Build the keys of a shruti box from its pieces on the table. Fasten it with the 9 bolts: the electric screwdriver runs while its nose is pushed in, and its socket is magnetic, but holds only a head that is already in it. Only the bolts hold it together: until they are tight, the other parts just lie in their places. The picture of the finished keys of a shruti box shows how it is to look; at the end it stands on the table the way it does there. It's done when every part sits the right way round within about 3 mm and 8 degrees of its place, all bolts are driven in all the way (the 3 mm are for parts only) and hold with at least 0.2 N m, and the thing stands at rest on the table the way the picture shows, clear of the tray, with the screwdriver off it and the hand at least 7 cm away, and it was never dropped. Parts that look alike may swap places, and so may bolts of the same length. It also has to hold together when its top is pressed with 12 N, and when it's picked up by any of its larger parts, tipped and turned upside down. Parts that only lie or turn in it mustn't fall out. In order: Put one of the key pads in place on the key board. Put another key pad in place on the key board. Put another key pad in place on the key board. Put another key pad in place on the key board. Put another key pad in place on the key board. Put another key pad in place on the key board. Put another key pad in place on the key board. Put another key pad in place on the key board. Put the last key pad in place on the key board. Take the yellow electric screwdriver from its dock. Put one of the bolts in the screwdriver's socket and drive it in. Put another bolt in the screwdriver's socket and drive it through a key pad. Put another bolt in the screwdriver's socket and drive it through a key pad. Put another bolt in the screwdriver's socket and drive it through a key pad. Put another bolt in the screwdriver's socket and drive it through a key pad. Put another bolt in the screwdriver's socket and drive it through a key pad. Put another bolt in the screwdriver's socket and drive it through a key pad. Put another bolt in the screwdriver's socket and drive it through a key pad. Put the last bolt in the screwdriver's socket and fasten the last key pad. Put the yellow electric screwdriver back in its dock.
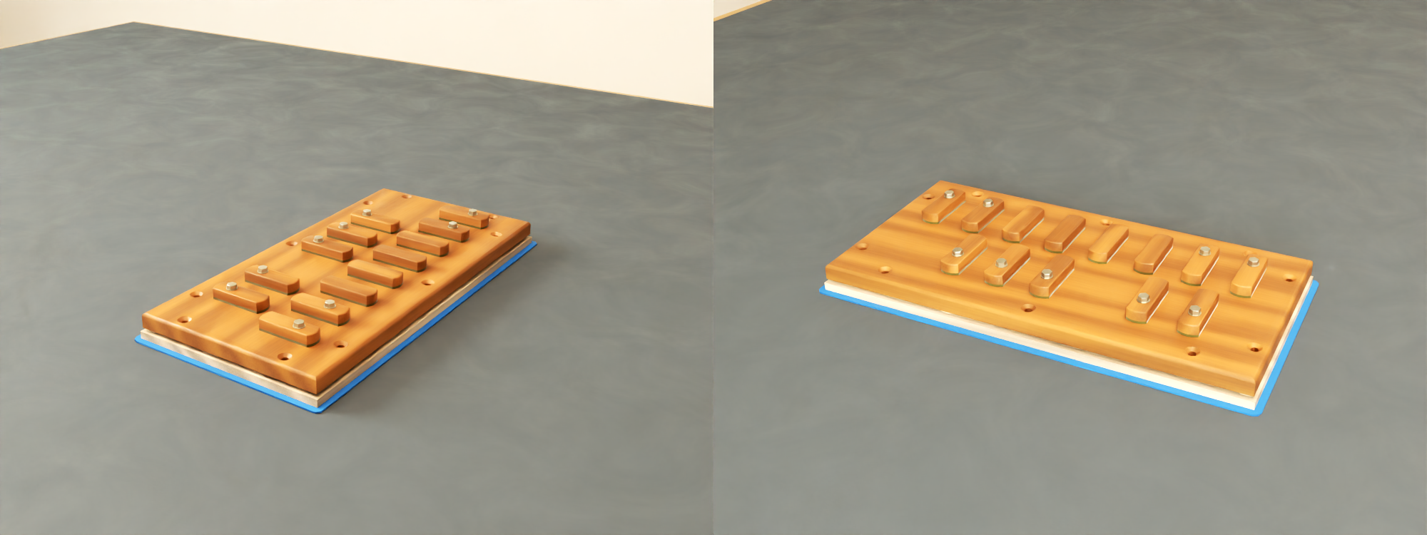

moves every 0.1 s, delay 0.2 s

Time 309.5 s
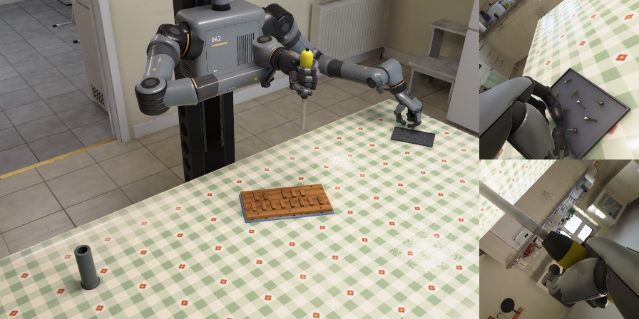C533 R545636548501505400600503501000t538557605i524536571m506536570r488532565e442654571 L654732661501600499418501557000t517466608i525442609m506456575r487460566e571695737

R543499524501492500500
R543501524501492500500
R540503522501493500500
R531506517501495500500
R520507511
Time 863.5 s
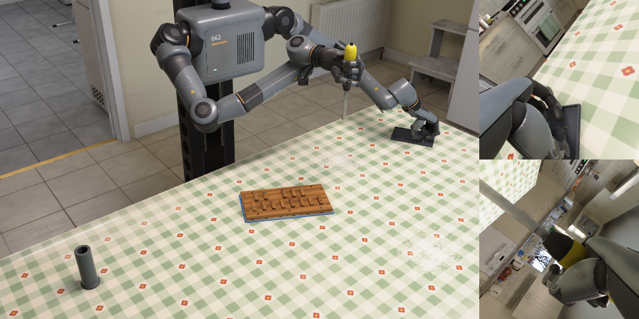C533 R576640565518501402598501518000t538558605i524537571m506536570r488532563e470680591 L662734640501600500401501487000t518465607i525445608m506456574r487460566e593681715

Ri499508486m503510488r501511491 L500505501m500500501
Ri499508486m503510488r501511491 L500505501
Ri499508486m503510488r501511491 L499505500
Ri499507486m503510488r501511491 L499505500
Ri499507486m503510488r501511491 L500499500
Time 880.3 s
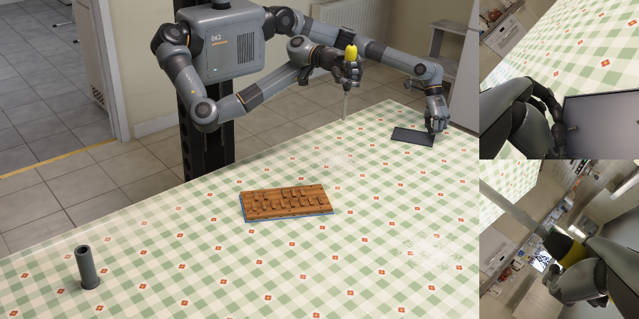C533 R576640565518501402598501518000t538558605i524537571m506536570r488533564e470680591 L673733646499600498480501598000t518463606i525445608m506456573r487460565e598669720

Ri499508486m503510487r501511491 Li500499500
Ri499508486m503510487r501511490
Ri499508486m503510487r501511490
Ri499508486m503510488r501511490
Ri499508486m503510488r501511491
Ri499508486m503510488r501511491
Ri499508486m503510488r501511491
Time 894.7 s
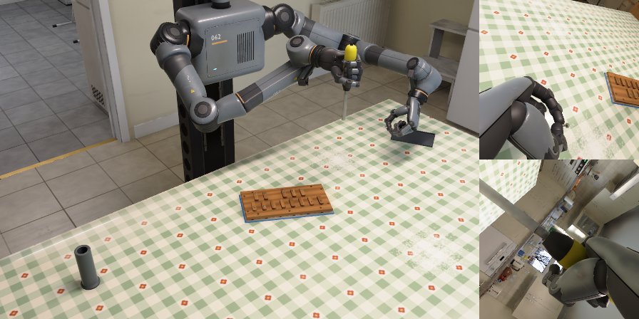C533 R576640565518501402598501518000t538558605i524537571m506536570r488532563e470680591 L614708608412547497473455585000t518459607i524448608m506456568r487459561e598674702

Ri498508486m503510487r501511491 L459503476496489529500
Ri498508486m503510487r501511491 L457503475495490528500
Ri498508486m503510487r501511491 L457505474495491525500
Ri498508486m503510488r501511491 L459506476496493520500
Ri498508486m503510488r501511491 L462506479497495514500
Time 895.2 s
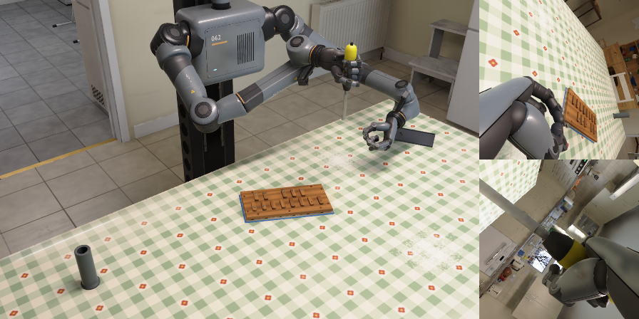C533 R576640565518501402598501518000t538558605i524537571m506536570r488533564e470680591 L590708593403494478484448584000t518459607i524448608m506456568r487459561e589689701

Ri498508486m503510487r501511491 L466505482498497507500
Ri498508486m503510487r501511490 L470505484
Ri498508486m503510487r501511490 L473504485
Ri498508486m503510488r501511490 L480503489500500500500e497502495
Ri498508486m503510488r501511491 L491501495
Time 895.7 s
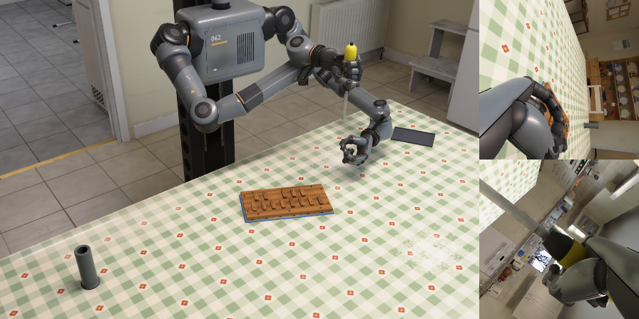C533 R576640565518501402598501518000t538558605i524537571m506536570r488532563e470680591 L572710583407476473488449585000t518459607i524448608m506456568r487459561e581696698

Ri498508486m503510488r501511491
Ri498508486m503510488r501511491
Ri498508486m503510488r501511491
Ri498508486m503510487r501511491
Ri498508486m503510487r501511491
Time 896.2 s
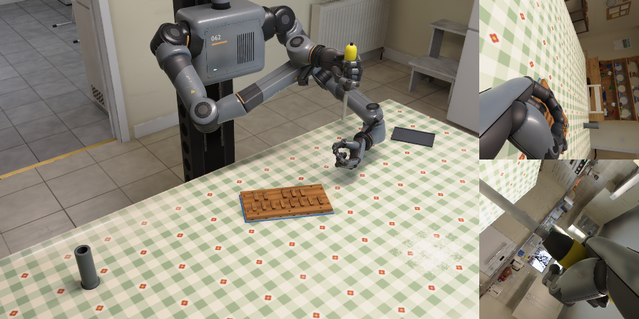C533 R576640565518501402598501518000t538558605i524537571m506536570r488533564e470680591 L568711580407476473488449585000t518459607i524448608m506456568r487459561e581696698

Ri498508486m503510487r501511491
Ri498508486m503510488r501511491
Ri498508486m503510488r501511491
Ri498508486m503510487r501511491
Ri498508486m503510487r501511490
Ri498508486m503510487r501511490
Ri498508486m503510488r501511490
Ri498508486m503510488r501511491
Ri498508486m503510488r501511491
Ri498508486m503510488r501511491
Ri498508486m503510488r501511491
Ri498508486m503510487r501511491
Ri498508486m503510487r501511491
Ri498508486m503510487r501511491
Ri498508486m503510488r501511491
Ri498508486m503510488r501511491
Ri498508486m503510487r501511490
Ri498508486m503510487r501511490
Ri498508486m503510487r501511490
Ri498508486m503510488r501511491
Ri498508486m503510488r501512491
Ri498508486m503510488r501512491
Ri498508486m503510488r501511491
Ri498508486m503510487r501511491
Ri498508486m503510487r501511490
Ri498508486m503510487r501511490
R497503499501502500500i498508486m503510487r501511490
R492513497503506499500i498508486m503510488r501511491
R488523495505510498500i498508486m503510488r501511491e494504500
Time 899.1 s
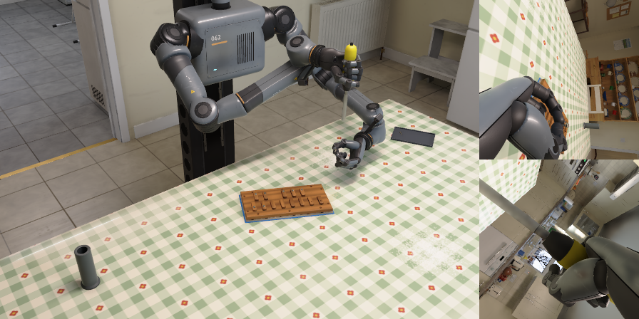C533 R576640565517501402598501517000t538558605i524537571m506536570r488532563e470681591 L568711580407476473488449585000t518459607i524448608m506456568r487459561e581696698

R485528494506512497500i498508486m503510488r501512491e492503498
R483530493506513497500i498508486m503510488r501511491
R483532493507513497500i498508486m503510488r501511491 L499500500
R485530494506512497500i498508486m503510487r501511490
R489526495504510498500i498508486m503510487r501511490
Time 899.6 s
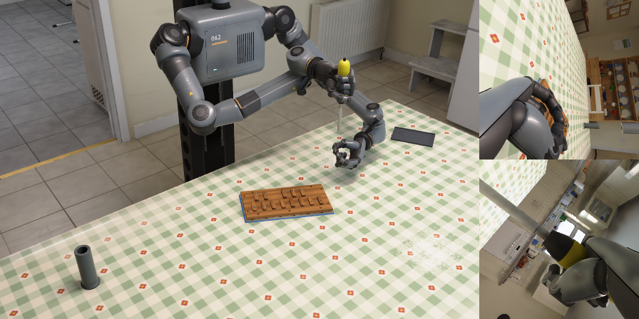C533 R568654562498509400600496498000t538558605i524537571m506536570r488533564e467685593 L568711580407476473488449585000t518459607i524448608m506456568r487459561e581696698

R492521497503507499500i498508486m503510487r501511490
R497515499i498508486m503510488r501511491
R499509500i498508486m503510488r501512491
R500503500i498508486m503510488r501512491
Ri498508486m503510488r501511491
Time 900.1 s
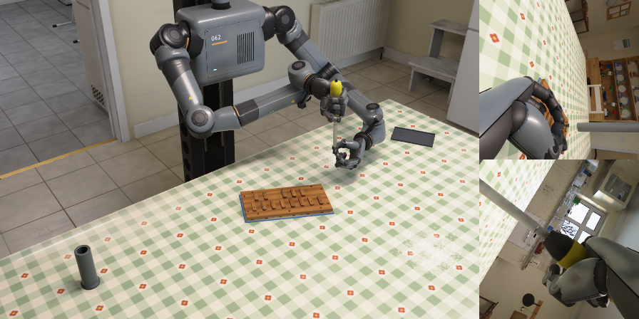C533 R564667560486514402599493485000t538558605i524537571m506536570r488532563e465689596 L568711580407476473488449585000t518459607i524448608m506456568r487459561e581696698

Ri498508486m503510487r501511491
Ri498508486m503510487r501511490
Ri498508486m503510487r501511490
Ri498508486m503510487r501511490
Ri498508486m503510488r501511491 L500499500
Ri498508486m503510488r501511491
Ri498508486m503510488r501512491
Ri498508486m503510488r501511491
Ri498508486m503510487r501511491
Ri498508486m503510487r501511491
Ri498508486m503510487r501511490
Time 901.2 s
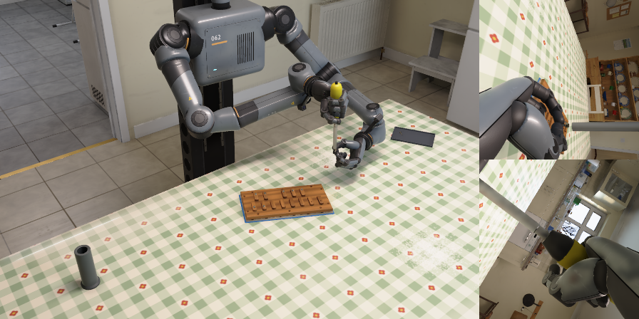C533 R564667560486514402599493485000t538558605i524537571m506536570r488532563e465689596 L568711580407476473488449585000t518459607i524448608m506456568r487459561e581696698

Ri498508486m503510487r501511490
Ri498508486m503510487r501511490
Ri498508486m503510488r501511491
Ri498508486m503510488r501512491
Ri498508486m503510488r501512491
R501500500i498508486m503510488r501511491
Ri498508486m503510487r501511491
Ri498508486m503510487r501511490
R500499500i498508486m503510487r501511490
Ri498508486m503510487r501511490
R500500500i498508486m503510488r501511491
Ri498508486m503510488r501512491
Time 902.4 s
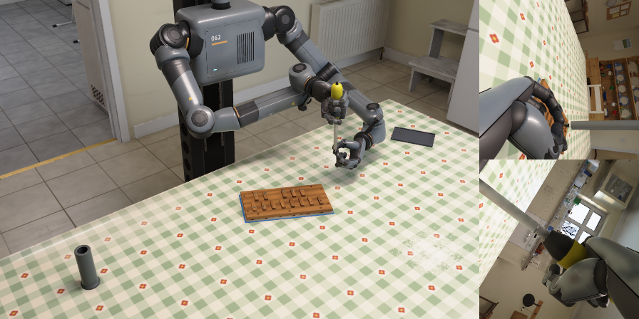C533 R564667559486514402599493485000t538558605i524537571m506536570r488532563e466689596 L568711580407476473488449585000t518459607i524448608m506456568r487459561e581696698

Ri498508486m503510488r501512491
Ri498508486m503510488r501511491
Ri498508486m503510487r501511491
Ri498508486m503510487r501511490
Ri498508486m503510487r501511490
Ri498508486m503510487r501511490
Ri498508486m503510488r501511491
Ri498508486m503510488r501512491
Ri498508486m503510488r501512491
Ri498508486m503510487r501511491
Ri498508486m503510487r501511491
Ri498508486m503510487r501511490
Ri498508486m503510487r501511490
Ri498508486m503510487r501511490
Ri498508486m503510488r501511491
R499500501i498508486m503510488r501512491
Ri498508486m503510488r501512491
R499500500i498508486m503510488r501511491
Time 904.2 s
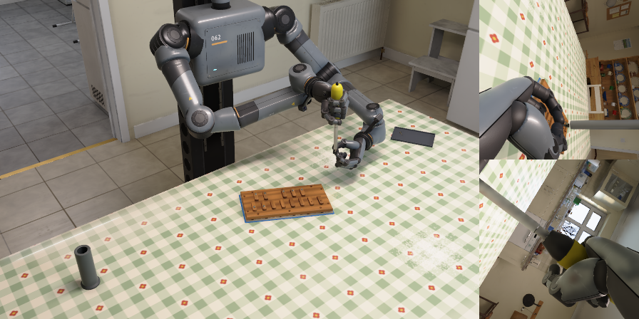C533 R564668559486514402599493485000t538558605i524537571m506536570r488532563e466689596 L568711580407476473488449585000t518459607i524448608m506456568r487459561e581696698

R500500500i498508486m503510487r501511491
R501500501i498508486m503510487r501511490
R501500502i498508486m503510487r501511490
Ri498508486m503510487r501511490
R500500501i498508486m503510488r501511491
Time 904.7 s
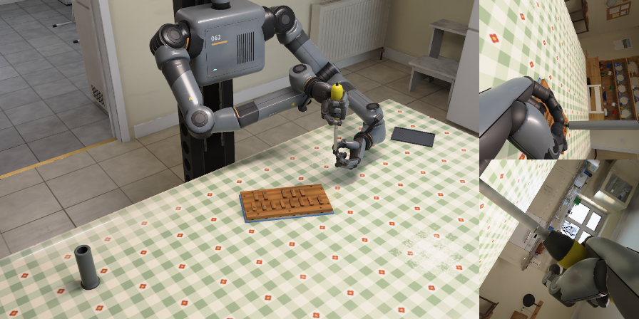C533 R564668560486514402599493485000t538558605i524537571m506536570r488532563e466689596 L568711580407476473488449585000t518459607i524448608m506456568r487459561e581696698

R501499501i498508486m503510488r501511491
R503498502500500501500i498508486m503510488r501512491e502494495
R505498504498500503500i498508486m503510488r501511491e504489492
R508497505497500506500i498508486m503510487r501511491
R510496506496500507500i498508486m503510487r501511491e511488495
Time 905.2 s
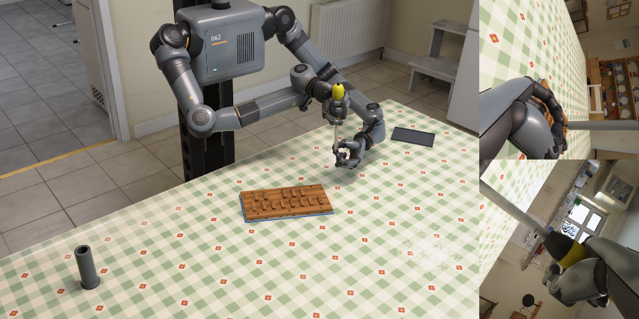C533 R566668560486512402599495485000t538558605i524537571m506536570r488533564e467687595 L568711580407476473488449585000t518459607i524448608m506456568r487459561e581696698

R510496507496500507500i498508486m503510487r501511490
R510496507496500507500i498508486m503510487r501511490
R510497507496500508500i498508486m503510487r501511490
R510498507496500508500i498508486m503510488r501511491
R510498507496500507500i498508486m503510488r501511491
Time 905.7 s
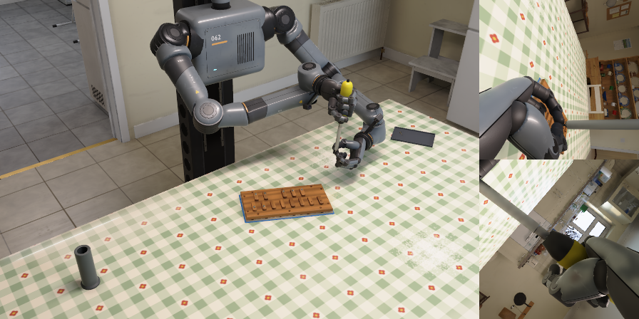C533 R571666564485501401598509485000t538558605i524537571m506536570r488532563e473682594 L568711580407476473488449585000t518459607i524448608m506456568r487459561e581696698

R509498506497500506500i498508486m503510488r501511491
Ri498508486m503510488r501511491 Lt502498499
R501499502i498508486m503510488r501511491
R499499501i498508486m503510487r501511491
Ri498508486m503510487r501511491 Li500503498
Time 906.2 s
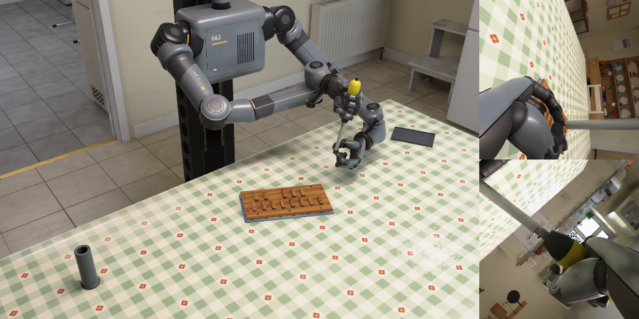C533 R575666566485495401597516484000t538558605i524537571m506536570r488533564e477680595 L568711580407476473488449585000t518459607i524448608m506456568r487459561e581696698

Ri498508486m503510487r501511491
R501499501500500500500i498508486m503510488r501511491
R502499501499500502500i498508486m503510488r501511491
R503500502499500503500i498508486m503510487r501511491
Ri498508486m503510487r501511490
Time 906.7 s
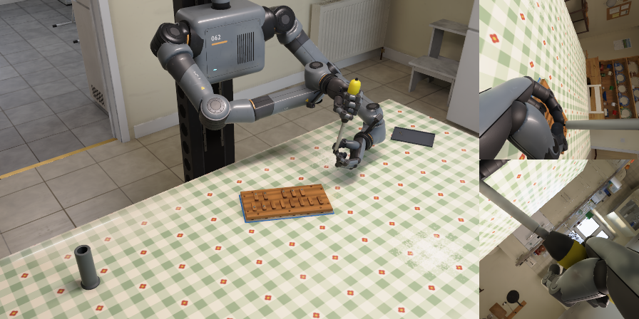C533 R575665566485494401597518484000t538558605i524537571m506536570r488533564e477680595 L568711580407476473488449585000t518459607i524448608m506456568r487459561e581696698

Ri498508486m503510487r501511490
R498499499i498508486m503510487r501511490
R498498499i498508486m503510488r501511491
R500497500i498508486m503510488r501511491
Ri498508486m503510488r501511491
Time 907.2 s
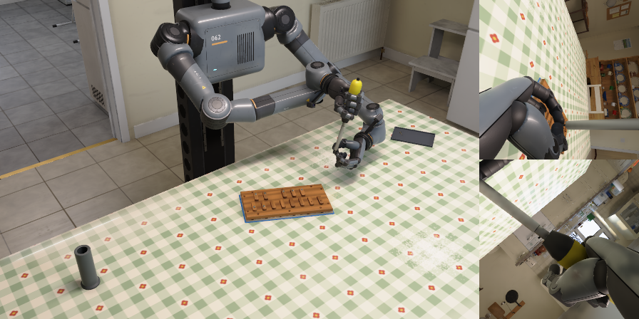C533 R576665566485493401597519484000t538558605i524537571m506536570r488532563e478679595 L568711580407476473488449585000t518459607i524448608m506456568r487459561e581696698

Ri498508486m503510488r501511491
Ri498508486m503510487r501511491
Ri498508486m503510487r501511491
Ri498508486m503510487r501511491
Ri498508486m503510488r501511491
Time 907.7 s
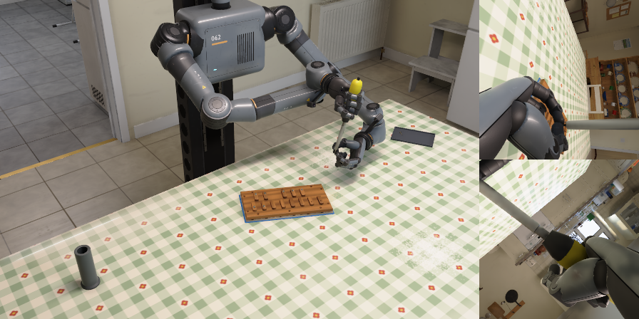C533 R576665566485493401597519484000t538558605i524537571m506536570r488533564e478679595 L568711580407476473488449585000t518460607i524448608m506456568r487459561e581696698

Ri498508486m503510488r501511490
Ri498508486m503510487r501511490
Ri498508486m503510487r501511490 Lt500497499
Ri498508486m503510488r501511491
Ri498508486m503510488r501511491
Ri498508486m503510488r501511491
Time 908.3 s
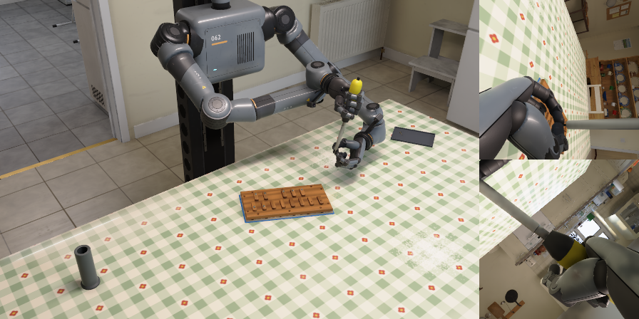C533 R576665566485493401597519484000t538558605i524537571m506536570r488532563e478679595 L568711580407476473488449585000t518460607i524448608m506456568r487459561e582696698

Ri498508486m503510487r501511491
Ri498508486m503510487r501511491
Ri498508486m503510487r501511491
Ri498508486m503510488r501511490
Ri498508486m503510488r501511490
Ri498508486m503510488r501511491 Lt501499500i500501499
R499499500i498508486m503510487r501511491 Lt500501500i500499500
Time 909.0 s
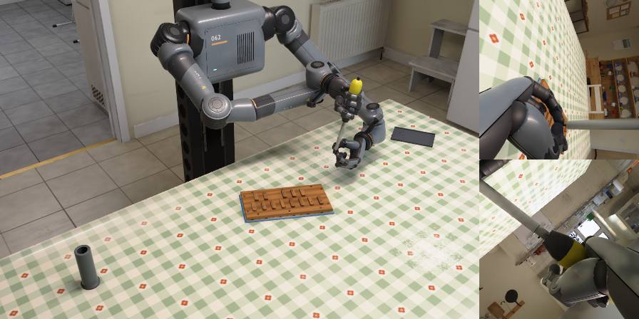C533 R576665566485493401597519484000t538558605i524537571m506536570r488533564e478679595 L568711580407476473488449585000t518459607i524448608m506456568r487459561e582696698

Ri498508486m503510487r501511491
R500498500i498508486m503510487r501511491 Lt500502500i500498500
R501495501i498508486m503510488r501511491 Lt500503500i500498500
R502491501i498508486m503510488r501511490 Lt500504500i500496500
R500487498i498508486m503510488r501511490 L504500505t500504500i501496500m500500502r500501502
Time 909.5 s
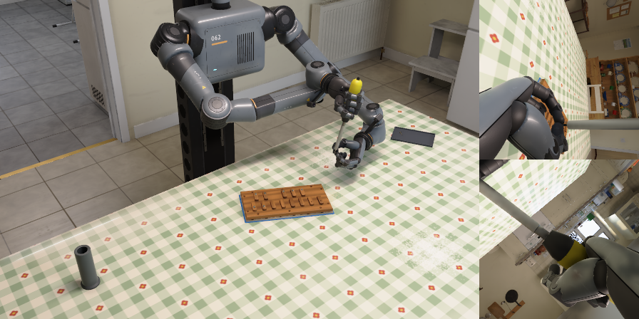C533 R576665566485493401597519484000t538558605i524537571m506536570r488533564e478679595 L568711580407476473488449585000t518461607i525446608m506456568r487459561e581696698

R496486493501499499500i498508486m503510487r501511490 L512499511t499504500i500496500m500500504r500501504
R487489483502498497500i498508486m503510487r501511491 L520498517m500500505r500501504
R476496472503497495500i498508486m503510488r501511491 L526495522i500499501m500500504r500500504
R470502463503496494500i498508486m503510488r501512491e460507480 L528494521501502496500i500499501
R468505461502496494500i498508486m503510488r501511491 L529494515502506490500
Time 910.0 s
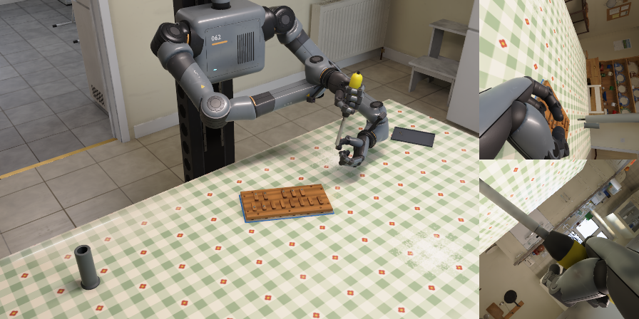C533 R573659561487495401598517486000t538558605i524537571m506536570r488532563e472679591 L575710586407476473488449585001t517466607i525441608m506456573r487460565e583695702

R469504461502497494500i498508486m503510487r501511491 L523495501503511483500m500500501
R469504460503497494500i498508486m503510487r501511491 L514499486504514477500
R470507461503497494500i498508486m503510487r501511490 L505501476503515474500
R471514464502497494500i498508486m503510487r501511490e459502495 L501502472502515474500
R478520474501497496500i498508486m503510488r501511491 L500502472500515474500
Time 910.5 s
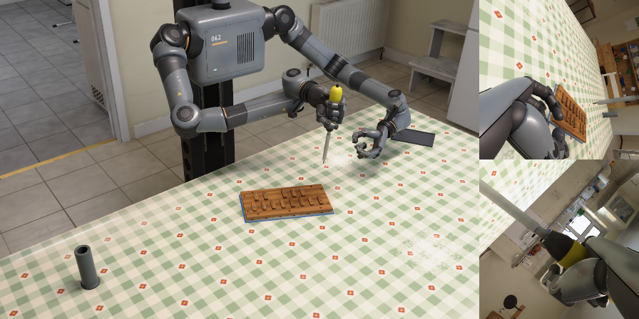C533 R556662540493500400600506493000t538558605i524537571m506536570r488533564e449682584 L587710588401505488488448585001t517467607i525441609m506456575r487460566e592684690

R487526485501498498500i498508486m503510488r501511491 L500502473499515473500
R495529494i498508486m503510488r501511491 L500502473497514473500
R500528499i498508486m503510488r501511491 L500502474495514473500
R501526501i498508486m503510488r501511491 L499502474494515474500
R500524501i498508486m503510487r501511491 L498502474493515474500
